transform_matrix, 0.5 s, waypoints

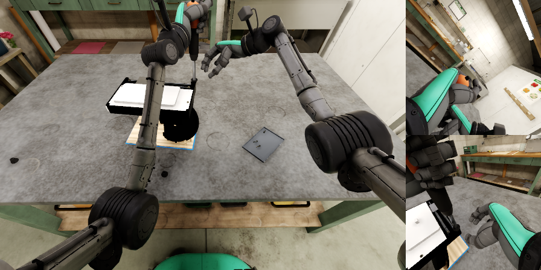R 677 -29 225, -25 62 -74, 92 39 2, 31, tips 15 24 124, 24 69 125, 6 70 126, -10 40 66, -21 39 59. L 678 -42 401, 45 -89 7, -89 -45 -10, 0, tips 36 -63 103, 20 -36 70, 6 -35 69, -9 -32 63, -22 -32 59. Base. Camera 135 -2 530, 64 -1 -77, -1 -100 0
right matrix: -0.306 0.919 -0.249 0.677 0.679 0.394 0.619 -0.029 0.667 0.021 -0.745 0.225; gripper: 0.031; thumb: 0.015 0.024 0.124; index: 0.024 0.069 0.125; middle: 0.006 0.070 0.126; ring: -0.010 0.040 0.066; little: -0.021 0.039 0.059
left matrix: -0.123 -0.885 0.449 0.678 0.020 -0.455 -0.890 -0.042 0.992 -0.101 0.073 0.401; gripper: 0.000; thumb: 0.036 -0.063 0.103; index: 0.020 -0.036 0.070; middle: 0.006 -0.035 0.069; ring: -0.009 -0.032 0.063; little: -0.022 -0.032 0.059
base: 0.000 0.000 0.000

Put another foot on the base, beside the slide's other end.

right matrix: -0.305 0.919 -0.249 0.678 0.680 0.394 0.619 -0.029 0.667 0.020 -0.745 0.224; middle: 0.006 0.070 0.125
left matrix: -0.113 -0.885 0.451 0.680 0.025 -0.456 -0.889 -0.040 0.993 -0.089 0.074 0.408; thumb: 0.034 -0.065 0.102; index: 0.021 -0.046 0.056; middle: 0.006 -0.043 0.057; ring: -0.010 -0.044 0.054; little: -0.021 -0.042 0.049
